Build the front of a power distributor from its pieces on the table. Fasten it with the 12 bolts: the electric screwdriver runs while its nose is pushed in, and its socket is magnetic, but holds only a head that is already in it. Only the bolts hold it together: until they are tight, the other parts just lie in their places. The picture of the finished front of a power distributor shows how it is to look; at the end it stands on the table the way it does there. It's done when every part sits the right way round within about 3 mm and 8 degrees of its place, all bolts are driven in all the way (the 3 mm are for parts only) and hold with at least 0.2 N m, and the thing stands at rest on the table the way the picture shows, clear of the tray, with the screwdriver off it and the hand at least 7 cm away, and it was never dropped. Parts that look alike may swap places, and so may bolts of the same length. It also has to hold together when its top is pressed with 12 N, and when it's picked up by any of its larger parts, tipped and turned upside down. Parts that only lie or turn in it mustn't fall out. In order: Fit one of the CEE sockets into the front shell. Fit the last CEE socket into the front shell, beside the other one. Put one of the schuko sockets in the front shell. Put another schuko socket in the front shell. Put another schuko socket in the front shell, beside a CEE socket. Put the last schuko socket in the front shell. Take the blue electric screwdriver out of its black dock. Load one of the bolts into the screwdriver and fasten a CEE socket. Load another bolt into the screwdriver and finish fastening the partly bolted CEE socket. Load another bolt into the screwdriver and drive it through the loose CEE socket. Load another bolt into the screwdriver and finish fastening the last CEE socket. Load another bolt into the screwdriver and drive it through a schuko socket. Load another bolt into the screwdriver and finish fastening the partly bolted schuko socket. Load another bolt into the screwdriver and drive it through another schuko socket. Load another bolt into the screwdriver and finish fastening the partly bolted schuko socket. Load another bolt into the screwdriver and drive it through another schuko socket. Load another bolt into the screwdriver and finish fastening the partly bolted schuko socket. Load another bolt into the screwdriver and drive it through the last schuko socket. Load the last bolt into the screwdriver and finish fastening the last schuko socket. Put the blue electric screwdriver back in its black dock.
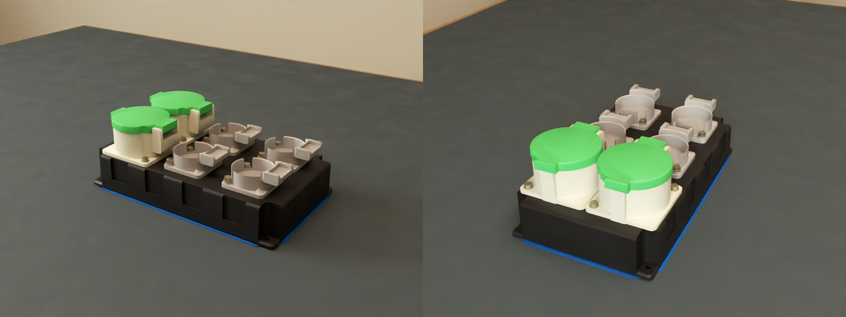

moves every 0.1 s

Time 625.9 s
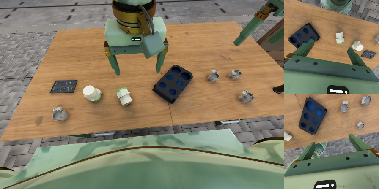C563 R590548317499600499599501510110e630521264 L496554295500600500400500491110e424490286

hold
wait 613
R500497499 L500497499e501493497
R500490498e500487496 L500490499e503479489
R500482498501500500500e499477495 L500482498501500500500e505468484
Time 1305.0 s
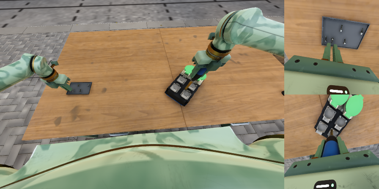C563 R565591317499600502600501510036e625537276 L383628319501600500600499492009e370552252

hold
hold
hold
R500500500500500501500
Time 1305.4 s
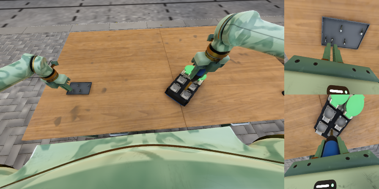C563 R565592317499600501600501510036e625538275 L383628319501600500600499492009e370552252

hold
hold
hold
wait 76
R501501499
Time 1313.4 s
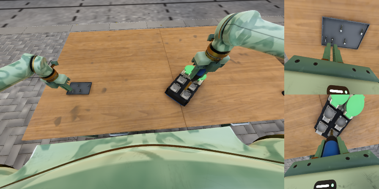C563 R565592317498600501600501510036e625538275 L383628319501600500600499492009e370552252

R501504499
R501505499
R501505500
R501505500
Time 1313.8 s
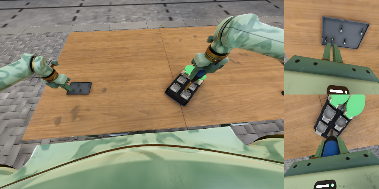C563 R565593317498600502600502510036e625538275 L383628319501600500600499492009e370552253

hold
hold
hold
hold
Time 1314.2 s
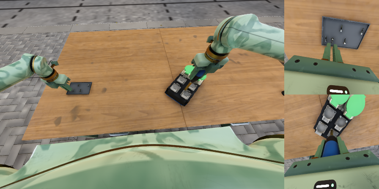C563 R565593317498600502600502510036e625539275 L383628319501600500600499492009e370552252

R500504500
hold
R500504499
R501504499
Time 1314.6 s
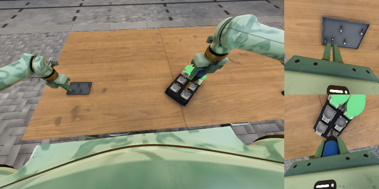C563 R565594317499600502600501510036e625539275 L383628319501600500600499492009e370552252

hold
R501504500
hold
R500504500
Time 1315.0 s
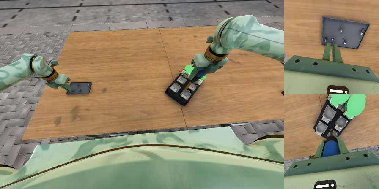C563 R565594317498600501600502510036e625539275 L383628319501600500600499492009e370552252

hold
R501504499
R501504499
hold
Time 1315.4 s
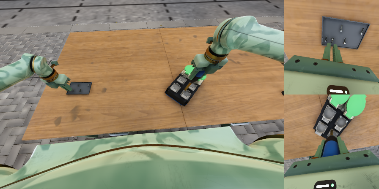C563 R565594317498600502600502510036e625539275 L383628319501600500600499492009e370552253

R500505500
hold
hold
hold
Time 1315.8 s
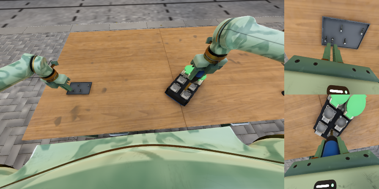C563 R565595317499600501600501510036e625539275 L383628319501600500600499492009e370552253

hold
hold
hold
R501504500 L500502500500499500500
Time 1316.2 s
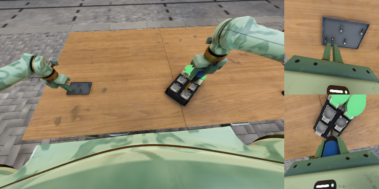C563 R565595317498600501600501510036e625539275 L383628319501600500600499492009e370552252

R501505499 L500506500500498500500
L501511500500497500500
L501514500500496500500
L501513500
